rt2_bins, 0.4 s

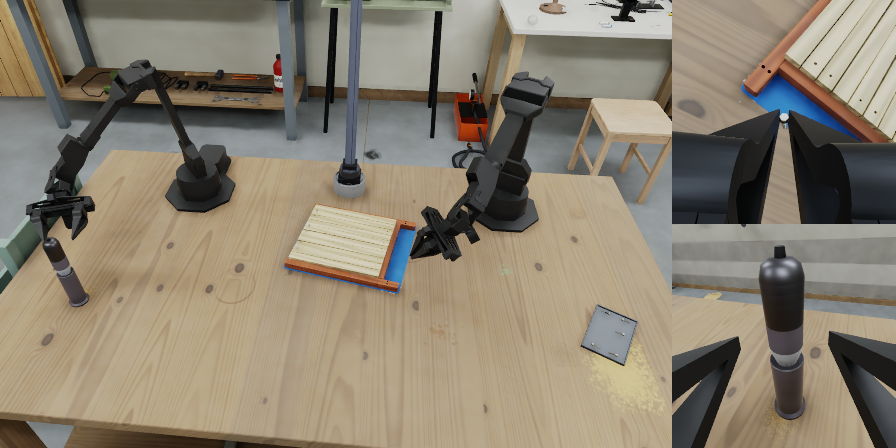R 473 -665 165, 91 33 -26, 34 -94 0, 60. L 373 194 91, 8 -58 -81, -91 -37 18, 6. Camera 1300 84 1005, -74 -7 -66, -10 100 0

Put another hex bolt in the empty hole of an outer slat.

0 128 128 128 128 128 128 24 110 80 116 133 85 79 248
